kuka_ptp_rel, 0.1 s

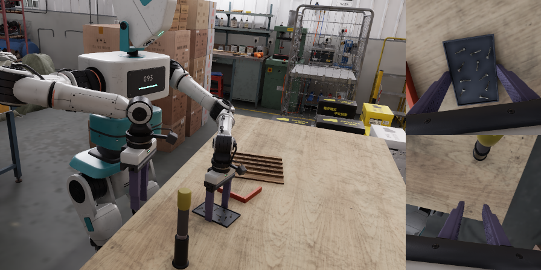R joints 119 64 -122 110 -80 81 22, 420 -331 177, 0 0 -100, 34 -94 0, 38. L joints 67 4 -81 67 66 -87 61, 493 -12 14, 0 0 -100, -2 -100 0, 96. Torso joints 352. Base. Camera 982 -924 678, -50 80 -35, 83 55 7

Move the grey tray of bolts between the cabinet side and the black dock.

R: PTP_REL {A1 -0.03, A2 -0.02, A3 0.00, A4 -0.06, A5 0.01, A6 -0.02, A7 -0.04}
L: PTP_REL {A1 0.08, A2 0.08, A3 0.23, A4 0.15, A5 0.15, A6 -0.06, A7 -0.06}
L: GRIP(79.5)
